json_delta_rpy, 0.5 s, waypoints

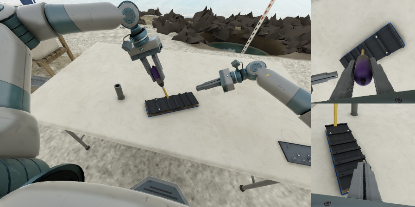R 680 -97 862, -2 82 -58, 100 2 -1, 2. L 570 117 981, 0 -40 -92, -1 92 -40, 33. Base. Head 14 50. Camera 130 19 1332, 62 16 -77, 24 -97 0

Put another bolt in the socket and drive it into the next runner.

{"right": {"position": {"x": 0.0, "y": -0.4, "z": -0.1}, "rotation": {"roll": 0.1, "pitch": 0.0, "yaw": 0.0}, "grip": 0.00}, "left": {"position": {"x": 86.1, "y": -81.2, "z": 41.5}, "rotation": {"roll": -2.8, "pitch": -0.4, "yaw": 0.4}, "grip": 0.00}, "head": {"pan": -0.2, "tilt": 0.1}}
